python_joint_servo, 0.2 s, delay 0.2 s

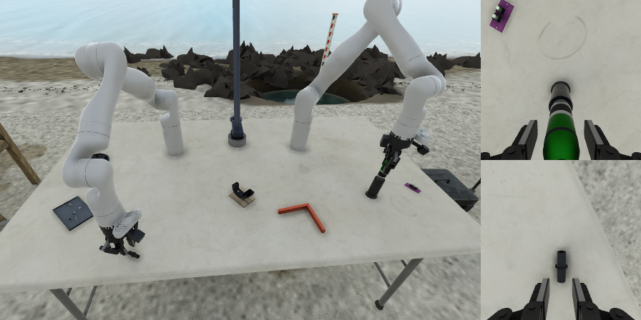R joints -12 52 -8 75 7 53 65, 637 -409 51, 1 1 -100, 88 -47 0, 26. L joints -46 28 -23 101 13 54 138, 440 549 169, 1 1 -100, 86 -50 0, 53. Camera 1085 -98 741, -78 9 -62, 9 100 2
right.servo_j([-0.218, 0.906, -0.142, 1.315, 0.126, 0.924, 1.134])
right.gripper.move(0.026)
left.servo_j([-0.803, 0.483, -0.402, 1.754, 0.235, 0.935, 2.402])
left.gripper.move(0.053)

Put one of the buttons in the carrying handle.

left.servo_j([-0.841, 0.406, -0.424, 1.668, 0.190, 1.092, 2.449])
